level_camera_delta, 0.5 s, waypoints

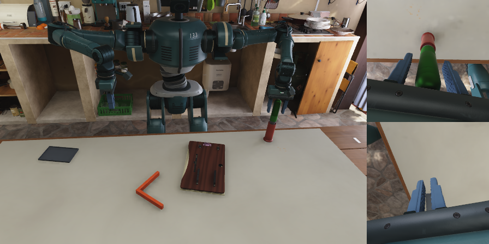R -281 506 884, 1 100 0, 10 0 -100, 12. L 461 605 1032, 0 100 -1, -99 0 11, 56. Base. Camera 1543, 1 55 83, 100 -2 0

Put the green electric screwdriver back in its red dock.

L499488501500500500510 B500500500
